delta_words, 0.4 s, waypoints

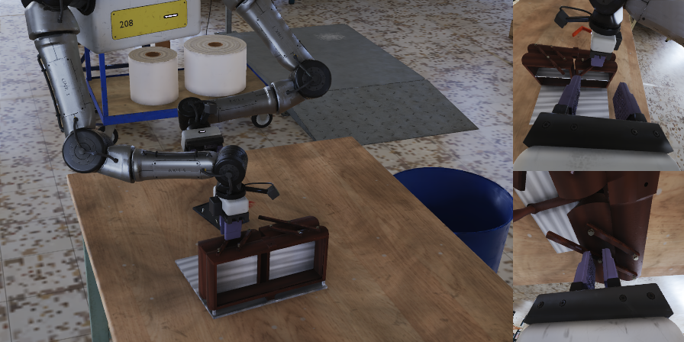R -38 995 1596, 0 100 0, 40 0 -92, 16. L -93 900 1750, 32 36 -88, -94 1 -34, 54. Base. Camera 1174, 1 46 89, 100 -2 0

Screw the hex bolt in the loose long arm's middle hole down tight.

R left 1 near 2 ccw 54 close 6 L near 1 tipaway 0 B500500500
